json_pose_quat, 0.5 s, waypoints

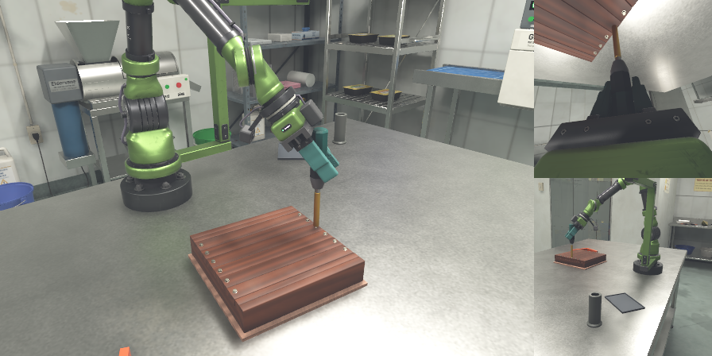R 429 150 173, 47 40 -78, -64 77 0, 33. Camera 847 -312 432, -72 56 -41, 62 78 -2
{"arm": {"position": [0.429, 0.150, 0.173], "rotation": [0.309, -0.323, 0.887, 0.114], "gripper": 0.033}}

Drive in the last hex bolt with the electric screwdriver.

{"arm": {"position": [0.429, 0.150, 0.168], "rotation": [0.310, -0.324, 0.887, 0.113], "gripper": 0.000}}
